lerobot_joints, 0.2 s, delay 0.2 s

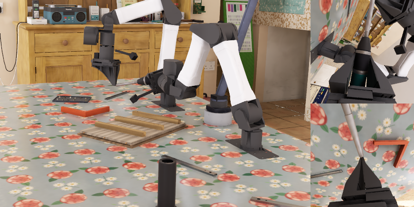R joints -16 -6 114 68 87 33, 282 -328 103, 7 4 -100, 75 66 8, 1. L joints 71 27 131 -71 59 -71, 181 -218 128, -21 -98 3, 31 -3 95, 34. Camera 938 1542 473, -40 -89 -22, -92 40 2
{"right_j1.pos": -15.9, "right_j2.pos": -5.9, "right_j3.pos": 114.3, "right_j4.pos": 68.4, "right_j5.pos": 86.6, "right_j6.pos": 33.1, "right_grip.pos": 2, "left_j1.pos": 71.4, "left_j2.pos": 27.5, "left_j3.pos": 130.9, "left_j4.pos": -70.7, "left_j5.pos": 59.3, "left_j6.pos": -70.6, "left_grip.pos": 46}

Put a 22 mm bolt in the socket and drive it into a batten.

{"right_j1.pos": -18.0, "right_j2.pos": 2.5, "right_j3.pos": 109.5, "right_j4.pos": 73.2, "right_j5.pos": 83.1, "right_j6.pos": 31.3, "right_grip.pos": 0, "left_j1.pos": 71.2, "left_j2.pos": 27.5, "left_j3.pos": 130.9, "left_j4.pos": -70.0, "left_j5.pos": 59.3, "left_j6.pos": -70.4, "left_grip.pos": 33}
